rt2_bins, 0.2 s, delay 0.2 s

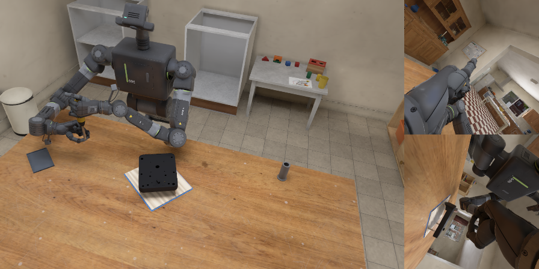R 429 -116 161, 29 94 -19, -95 30 0, 0, tips 18 40 107, 19 51 108, 7 45 62, -10 43 56, -22 42 51. L 418 -178 370, -8 -99 12, -98 6 -19, 0, tips 66 -95 79, 21 -34 65, 6 -30 59, -11 -27 54, -29 -43 71. Base. Camera 1317 625 1126, -75 -17 -65, -27 96 7

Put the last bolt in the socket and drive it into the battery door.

0 128 130 128 128 128 134 255 128 128 128 128 128 128 128 128 128 128 128 128 128 128 128 128 128 128 128 128 128 254 128 128 128 128 128 128 128 128 128 128 128 128 128 128 128 128 128 128
